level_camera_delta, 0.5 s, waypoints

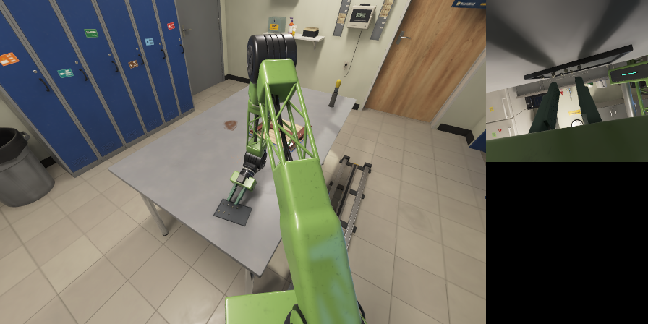R -49 719 523, -45 46 -77, 86 1 -51, 29. Base. Head -5 42. Camera 748, 0 67 74, 100 0 0

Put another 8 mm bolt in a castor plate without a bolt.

R500503496499500500489 B500500500 E501500
